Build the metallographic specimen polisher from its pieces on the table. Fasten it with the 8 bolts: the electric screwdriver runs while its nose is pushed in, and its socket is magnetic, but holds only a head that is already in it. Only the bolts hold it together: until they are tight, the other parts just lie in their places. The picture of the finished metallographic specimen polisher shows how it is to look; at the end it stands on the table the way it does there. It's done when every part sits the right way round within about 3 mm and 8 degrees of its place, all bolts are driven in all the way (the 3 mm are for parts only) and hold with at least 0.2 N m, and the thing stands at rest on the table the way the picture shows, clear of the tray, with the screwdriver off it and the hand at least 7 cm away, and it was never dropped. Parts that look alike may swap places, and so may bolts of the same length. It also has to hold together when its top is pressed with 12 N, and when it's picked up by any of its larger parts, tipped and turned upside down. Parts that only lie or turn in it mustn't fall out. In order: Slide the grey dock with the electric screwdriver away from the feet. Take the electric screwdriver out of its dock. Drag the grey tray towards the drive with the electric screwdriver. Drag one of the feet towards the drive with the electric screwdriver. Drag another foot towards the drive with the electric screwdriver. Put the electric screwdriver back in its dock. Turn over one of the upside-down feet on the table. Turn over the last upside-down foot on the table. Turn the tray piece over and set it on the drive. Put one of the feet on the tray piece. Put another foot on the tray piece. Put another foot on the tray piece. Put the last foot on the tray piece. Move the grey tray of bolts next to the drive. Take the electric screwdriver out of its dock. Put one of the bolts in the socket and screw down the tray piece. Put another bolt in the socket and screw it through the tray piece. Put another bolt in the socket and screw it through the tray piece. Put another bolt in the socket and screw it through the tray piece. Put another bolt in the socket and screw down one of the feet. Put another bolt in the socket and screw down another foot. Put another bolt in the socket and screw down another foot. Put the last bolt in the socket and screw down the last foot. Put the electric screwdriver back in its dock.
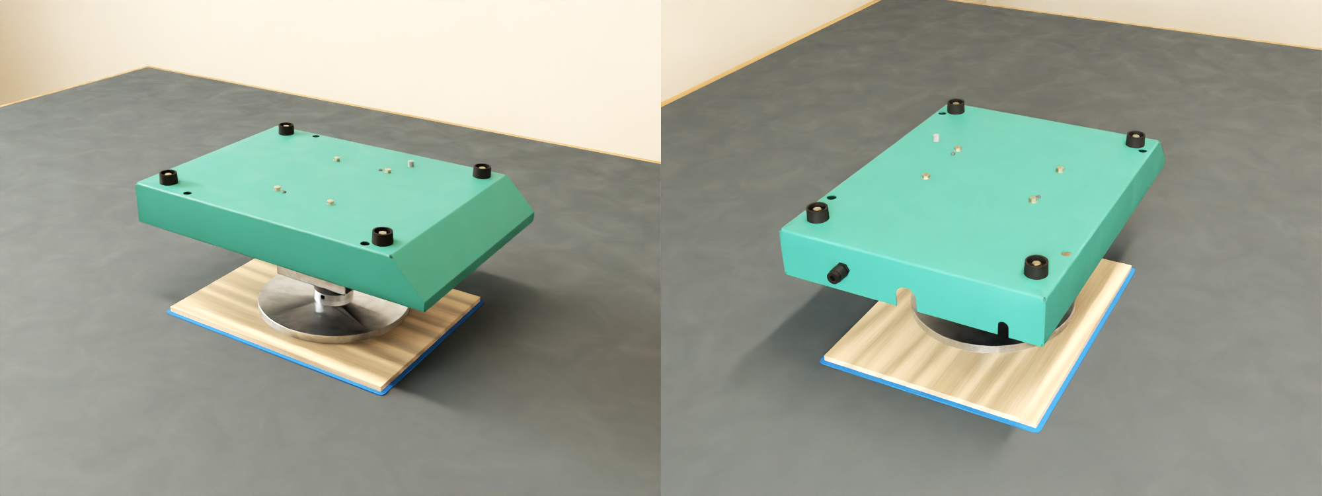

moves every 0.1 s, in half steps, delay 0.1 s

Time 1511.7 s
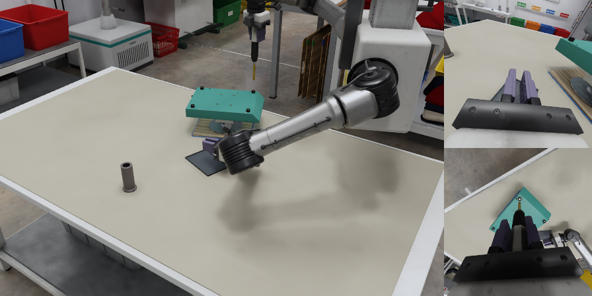C532 R537638666509599507566500425028e598611708 L485705582412505548548500588011e513657493

hold
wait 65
B501503505
B504511518
B509522535
B515532551
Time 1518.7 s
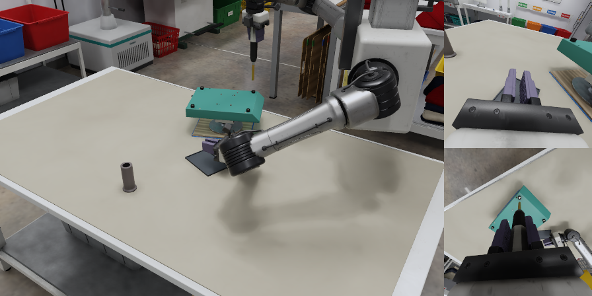C532 R535638664509599508567500426028e594611706 L485705579412505546546500589011e513657490

B519539562
B521541567
B523540567
B523535561
B521527550
